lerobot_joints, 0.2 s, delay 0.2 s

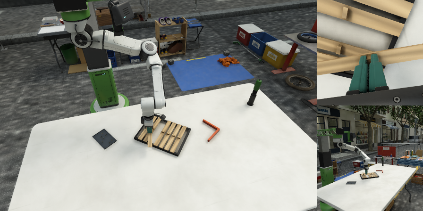R joints -85 75 120 86 -75 -60 94, 664 278 86, 0 0 -100, 98 -22 0, 7. Torso joints 560. Base. Camera 1449 168 1032, -72 16 -68, 24 97 -3
{"j1.pos": -85.2, "j2.pos": 74.6, "j3.pos": 120.1, "j4.pos": 85.7, "j5.pos": -74.6, "j6.pos": -59.7, "j7.pos": 93.7, "grip.pos": 7, "t1.pos": 560.2, "forward.pos": 0.0, "left.pos": 0.0, "turn_left.pos": 0.0}

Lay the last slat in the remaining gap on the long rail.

{"j1.pos": -89.3, "j2.pos": 75.2, "j3.pos": 123.6, "j4.pos": 79.5, "j5.pos": -79.3, "j6.pos": -55.0, "j7.pos": 130.2, "grip.pos": 0, "t1.pos": 560.8, "forward.pos": 0.0, "left.pos": 0.0, "turn_left.pos": 0.0}
